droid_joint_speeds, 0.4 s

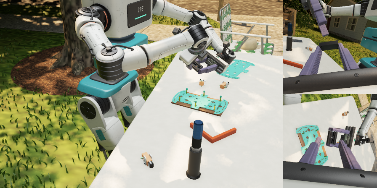R joints 75 41 -72 100 -59 68 -108, 410 -6 242, -24 73 -64, 45 67 60, 52. L joints 63 44 -95 77 -3 76 -99, 399 59 190, -32 -94 7, -88 33 34, 49. Torso joints 355. Base. Camera 742 -1046 658, -44 77 -47, 87 49 -1

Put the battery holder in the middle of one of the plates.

[0.00, 0.00, 0.00, 0.00, 0.00, 0.00, 0.00, 0.59, -0.04, -0.03, 0.04, -0.01, 0.02, -0.02, -0.08, 0.70, -0.001, 0.000, 0.000, 0.000]
